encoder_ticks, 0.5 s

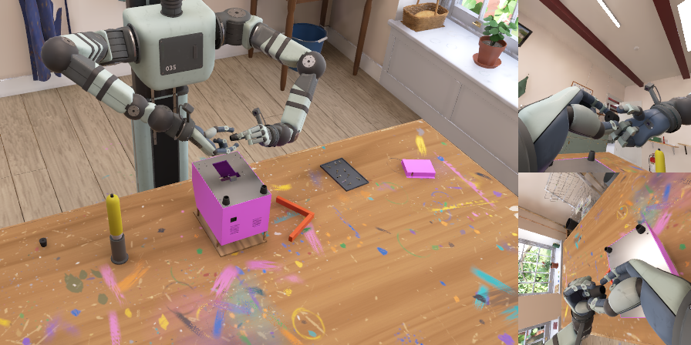R joints 124 40 40 113 -8 -2 53, 523 -11 291, 0 100 0, 71 0 -71, 18, tips 13 18 104, 13 60 105, 5 36 62, -8 34 56. L joints 86 32 46 91 -71 -5 -41, 523 3 291, 0 -100 1, -71 -1 -71, 6, tips 13 -26 105, 13 -53 105, 6 -37 56, -9 -35 49. Torso joints 711. Base. Camera 1664 -603 1218, -67 40 -63, 47 88 7
3455,2498,2504,3333,1954,2028,2646,18,13,18,104,13,60,105,5,36,62,-8,34,56,3027,2416,2569,3085,1235,1992,1582,6,13,-26,105,13,-53,105,6,-37,56,-9,-35,49,711,0,0,2048

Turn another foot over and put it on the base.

3456,2499,2504,3333,1954,2028,2645,7,13,26,104,13,54,105,5,36,63,-8,34,56,3027,2416,2569,3085,1235,1992,1582,0,13,-33,103,14,-47,104,5,-36,57,-9,-35,49,711,0,0,2048
